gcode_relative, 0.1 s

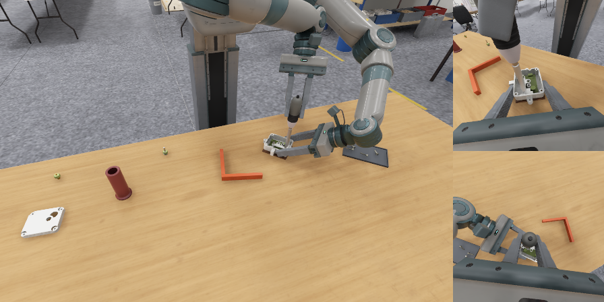R 528 76 178, 43 -24 -87, -51 -86 -1, 33. L 510 81 27, -61 -56 -57, -68 74 0, 74. Base. Camera 1032 -314 589, -69 23 -69, 32 95 0

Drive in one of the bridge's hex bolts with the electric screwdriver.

T1 G91 G1 X0.0 Y0.3 Z0.5 A0.0 B0.0 C0.0 S0.0
T2 G91 G1 X0.0 Y0.0 Z0.0 A0.0 B0.0 C0.0 S64.7
